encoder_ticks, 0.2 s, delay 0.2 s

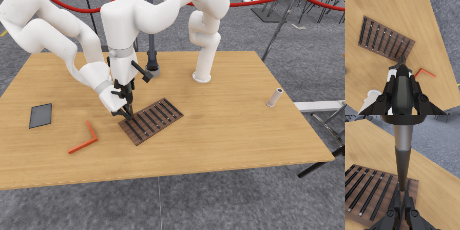R joints 121 -40 -111 165 -11 -37 -48, 453 -131 862, 53 62 -58, 77 -64 1, 8. L joints 34 26 17 73 -7 82 110, 471 -107 1051, -1 -1 -100, 86 -51 0, 30. Camera 1005 -18 1514, -63 11 -77, 11 99 6
3422,1593,780,3920,1919,1628,1506,8,2436,2347,2245,2874,1971,2982,3303,30

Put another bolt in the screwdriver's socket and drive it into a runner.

3412,1593,784,3927,1908,1645,1503,29,2419,2319,2243,2908,1980,2974,3287,0
